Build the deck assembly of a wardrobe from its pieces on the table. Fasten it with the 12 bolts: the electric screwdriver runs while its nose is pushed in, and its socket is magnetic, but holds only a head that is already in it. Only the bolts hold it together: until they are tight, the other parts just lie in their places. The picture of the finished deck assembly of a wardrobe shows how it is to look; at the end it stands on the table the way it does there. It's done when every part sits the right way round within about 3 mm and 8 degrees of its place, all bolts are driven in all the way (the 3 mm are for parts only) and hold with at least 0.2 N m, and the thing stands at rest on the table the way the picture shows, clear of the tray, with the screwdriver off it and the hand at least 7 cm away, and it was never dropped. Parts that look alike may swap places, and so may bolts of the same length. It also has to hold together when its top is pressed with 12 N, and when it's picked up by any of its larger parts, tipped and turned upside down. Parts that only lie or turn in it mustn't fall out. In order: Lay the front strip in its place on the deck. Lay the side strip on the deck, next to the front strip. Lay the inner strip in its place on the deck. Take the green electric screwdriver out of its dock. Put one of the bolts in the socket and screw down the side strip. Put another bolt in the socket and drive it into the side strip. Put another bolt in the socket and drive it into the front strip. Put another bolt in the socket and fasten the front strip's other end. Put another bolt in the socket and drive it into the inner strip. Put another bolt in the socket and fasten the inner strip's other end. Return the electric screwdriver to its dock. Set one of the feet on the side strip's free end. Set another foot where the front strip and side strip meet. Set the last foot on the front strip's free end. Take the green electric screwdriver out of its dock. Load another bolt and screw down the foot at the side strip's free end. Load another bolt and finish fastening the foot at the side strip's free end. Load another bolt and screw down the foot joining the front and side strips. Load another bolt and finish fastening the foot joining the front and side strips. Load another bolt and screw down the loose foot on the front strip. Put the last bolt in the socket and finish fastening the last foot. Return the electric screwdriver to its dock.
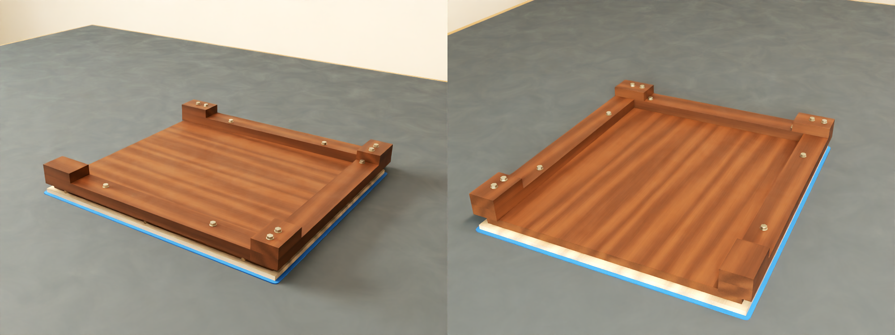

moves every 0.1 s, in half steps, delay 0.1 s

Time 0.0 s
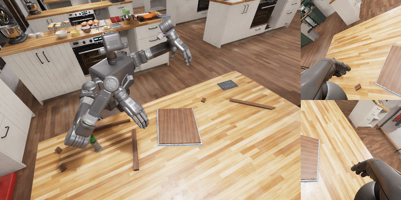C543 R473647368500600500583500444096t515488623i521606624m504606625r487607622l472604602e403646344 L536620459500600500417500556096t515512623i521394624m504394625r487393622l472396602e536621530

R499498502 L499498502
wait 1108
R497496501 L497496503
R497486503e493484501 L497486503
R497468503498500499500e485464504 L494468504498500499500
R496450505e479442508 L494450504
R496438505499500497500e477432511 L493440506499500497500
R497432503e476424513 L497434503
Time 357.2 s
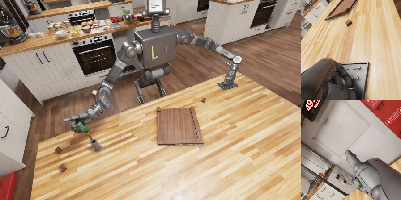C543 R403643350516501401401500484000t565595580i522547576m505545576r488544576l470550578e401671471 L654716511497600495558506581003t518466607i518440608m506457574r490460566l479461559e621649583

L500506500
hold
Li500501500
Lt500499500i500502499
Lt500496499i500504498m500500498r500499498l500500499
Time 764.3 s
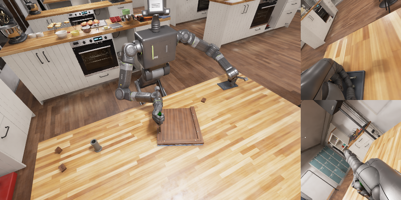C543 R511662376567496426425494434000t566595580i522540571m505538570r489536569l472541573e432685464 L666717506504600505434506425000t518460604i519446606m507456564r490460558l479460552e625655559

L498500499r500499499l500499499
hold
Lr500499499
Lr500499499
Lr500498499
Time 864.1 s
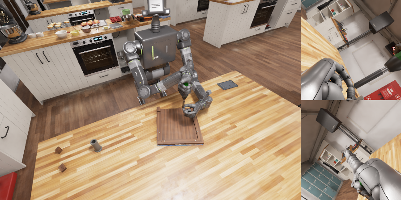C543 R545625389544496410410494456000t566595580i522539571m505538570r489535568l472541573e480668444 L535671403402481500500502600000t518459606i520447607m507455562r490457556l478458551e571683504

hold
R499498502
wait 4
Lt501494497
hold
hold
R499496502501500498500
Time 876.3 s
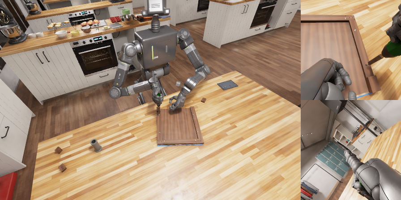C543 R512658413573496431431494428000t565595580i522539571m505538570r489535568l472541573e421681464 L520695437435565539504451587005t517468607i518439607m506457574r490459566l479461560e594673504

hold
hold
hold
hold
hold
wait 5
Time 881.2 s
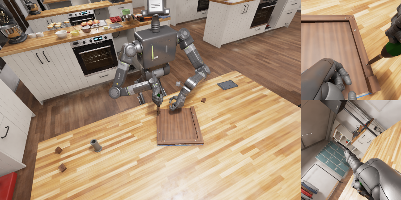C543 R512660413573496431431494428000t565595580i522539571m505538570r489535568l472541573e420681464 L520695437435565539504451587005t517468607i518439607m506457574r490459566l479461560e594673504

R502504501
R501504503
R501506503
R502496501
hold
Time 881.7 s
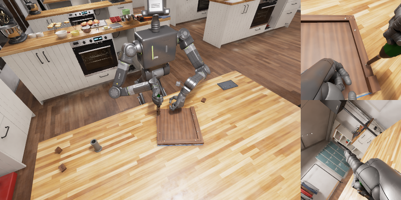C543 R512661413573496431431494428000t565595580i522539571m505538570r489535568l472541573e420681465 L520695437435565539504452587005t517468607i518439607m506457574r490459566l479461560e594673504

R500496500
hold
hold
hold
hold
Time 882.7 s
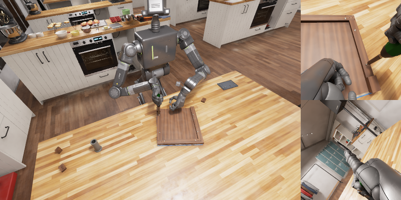C543 R512660413573496431431494428000t565595580i522539571m505538570r489535568l472541573e420681465 L520695437435565539504451587005t517468607i518439607m506457574r490459566l479461560e594673504

hold
hold
Re502506510
hold
hold
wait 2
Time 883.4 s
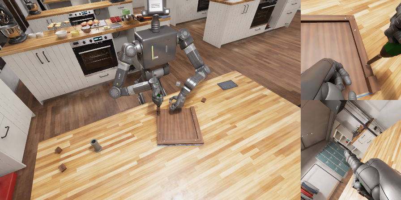C543 R512660413573496431431494428000t565595580i522539571m505538570r489535568l472541573e420682466 L520695437435565539504451587005t517468607i518439607m506457574r490459566l479461560e594673504

hold
hold
hold
hold
hold
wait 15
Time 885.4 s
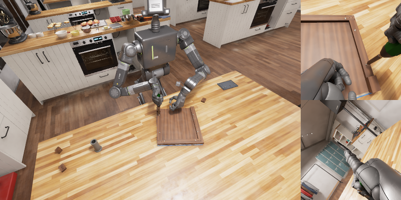C543 R512660413573496431431494428000t565595580i522539571m505538570r489535568l472541573e420682466 L520695437435565539504451587005t517468607i518439607m506457574r490459566l479461560e594673504

hold
hold
hold
hold
hold
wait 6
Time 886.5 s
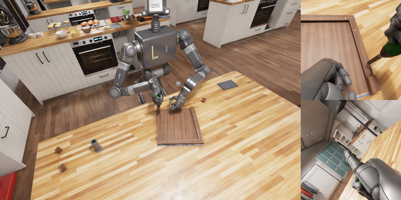C543 R512660413573496431431494428000t565595580i522539571m505538570r489535568l472541573e420682466 L520695437435565539504451587005t517468607i518439607m506457574r490459566l479461560e594673504

hold
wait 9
R499496502
R498498504
R498500504
R501502503
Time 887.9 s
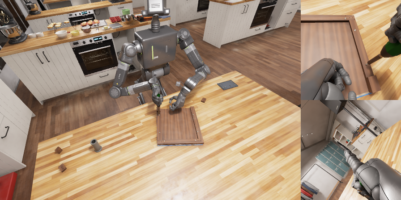C543 R512659413573496431431494428000t565595580i522539571m505538570r489535568l472541573e420682466 L520695437435565539504451587005t517468607i518439607m506457574r490459566l479461560e594673504

R502504501
R502504501
R501506503
R501506503
R501508503
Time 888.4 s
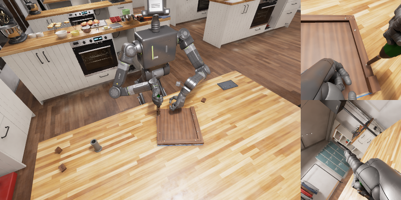C543 R512661413573496431431494428000t565595580i522539571m505538570r489535568l472541573e420682467 L520695437435565539504451587005t517468607i518439607m506457574r490459566l479461560e594673504

R502508501
R502508501
R500510500
R499510502
R501508503
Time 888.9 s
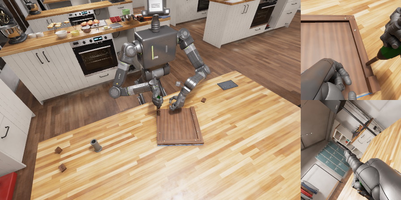C543 R512664413572496431431494428000t565595580i522539571m505538570r489535568l472541573e420682467 L520695437435565539504451587005t517468607i518439607m506457574r490459566l479461560e594673504

R502496501
hold
R500496500
hold
hold
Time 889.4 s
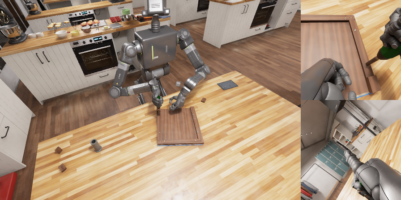C543 R512664413573496431431494428000t565595580i522539571m505538570r489535568l472541573e420682467 L520695437435565539504451587005t517468607i518439607m506457574r490459566l479461560e594673504

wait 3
R501502503
R501504503
R502506501
R502508501
R502508501
hold
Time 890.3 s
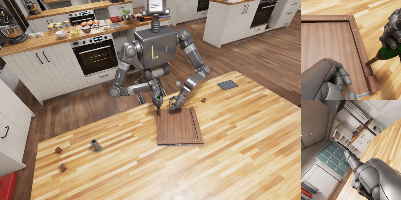C543 R512664413573496431431494428000t565595580i522539571m505538570r489535568l472541573e420682468 L520695437435565539504452587005t517468607i518439607m506457574r490459566l479461560e594673504

hold
hold
hold
hold
R499506502
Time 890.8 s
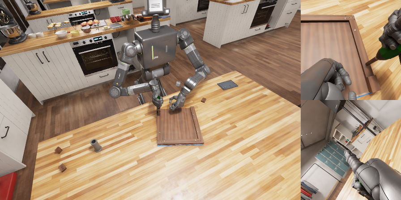C543 R512664413573496431431494428000t565595580i522539571m505538570r489535568l472541573e420682468 L520695437435565539504452587005t517468607i518439607m506457574r490459566l479461560e594673504

hold
R500508500
Rl500500498
R502506501
hold
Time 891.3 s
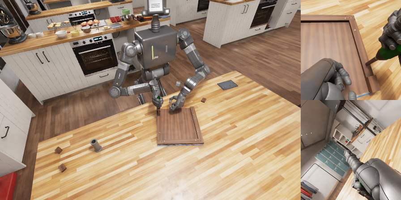C543 R512665413573496431431494428000t565595580i522539571m505538570r489535568l472541573e419682468 L520695437435565539504452587005t517468607i518439607m506457574r490459566l479461560e594673504

R499506502
hold
hold
R502506501
hold
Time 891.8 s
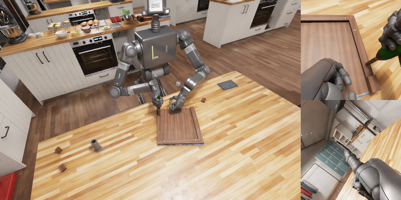C543 R512665413573496431431494428000t565595580i522539571m505538570r489535568l472541573e419682468 L520695437435565539504452587005t517468607i518439607m506457574r490459566l479461560e594673504

hold
hold
hold
R499506502
hold
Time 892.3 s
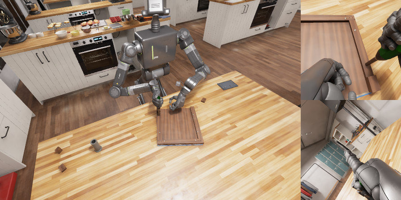C543 R512665413573497431431494428000t565595580i522539571m505538570r489535568l472541573e420683468 L520695437435565539504452587005t517468607i518439607m506457574r490459566l479461560e594673504

hold
hold
hold
hold
R500506500
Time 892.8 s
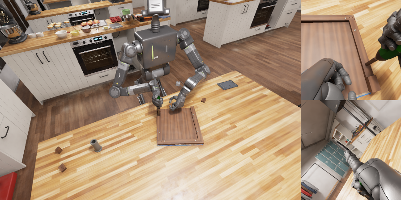C543 R512665413573496431431494428000t565595580i522539571m505538570r489535568l472541573e419683468 L520695437435565539504452587005t517468607i518439607m506457574r490459566l479461560e594673504

hold
hold
hold
R499506502
hold
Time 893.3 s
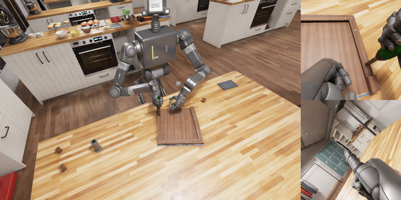C543 R512665413573496431431494428000t565595580i522539571m505538570r489535568l472541573e419682468 L520695437435565539504452587005t517468607i518439607m506457574r490459566l479461560e594673504

hold
hold
hold
R502506501
hold
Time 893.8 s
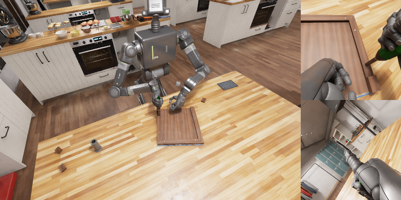C543 R512665413573496431431494428000t565595580i522539571m505538570r489535568l472541573e419683468 L520695437435565539504452587005t517468607i518439607m506457574r490459566l479461560e594673504

hold
R499506502
hold
hold
R500506500
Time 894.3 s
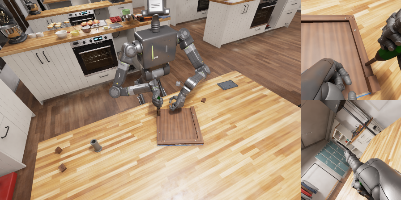C543 R512666413573496431431494428000t565595580i522539571m505538570r489535568l472541573e419683468 L520695437435565539504452587005t517468607i518439607m506457574r490459566l479461560e594673504

hold
R500508500
hold
hold
hold
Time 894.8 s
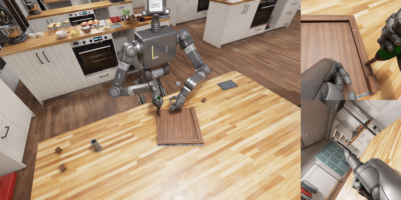C543 R512666413573496431431494428000t565595580i522539571m505538570r489535568l472541573e419683468 L520695437435565539504452587005t517468607i518439607m506457574r490459566l479461560e594673504

hold
hold
hold
hold
hold
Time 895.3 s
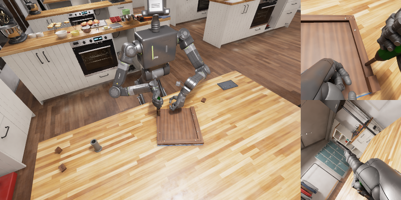C543 R512666413573496431431494428000t565595580i522539571m505538570r489535568l472541573e419683468 L520695437435565539504452587005t517468607i518439607m506457574r490459566l479461560e594673504

R502506501
Rm500502495r500501496l500500498
Ri500501495
hold
hold
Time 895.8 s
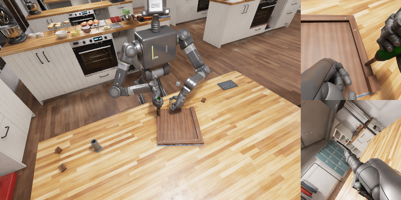C543 R512666413573497432431494427000t565595580i522539571m505538570r489535568l472540573e419683468 L520695437435565539504452587005t517468607i518439607m506457574r490459566l479461560e594673504

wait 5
R500504500
R500502500
R500494500
R500486500
R500480500
R499476502
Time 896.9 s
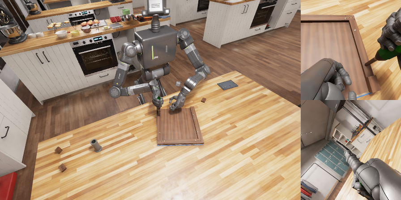C543 R512665413573497431431494428000t565595580i522539570m505538570r489535568l472540573e420683468 L520695437435565539504451587005t517468607i518439607m506457574r490459566l479461560e594673504

R501482503l500500498
hold
hold
hold
hold
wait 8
